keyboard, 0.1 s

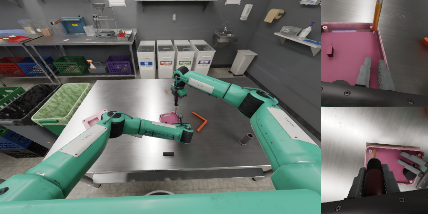R 116 523 567, -1 100 0, 53 0 -85, 30. L 129 652 473, -3 59 81, 100 0 3, 14. Base. Camera 707, 0 72 70, 100 0 0

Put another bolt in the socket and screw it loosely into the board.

R> f1 x20
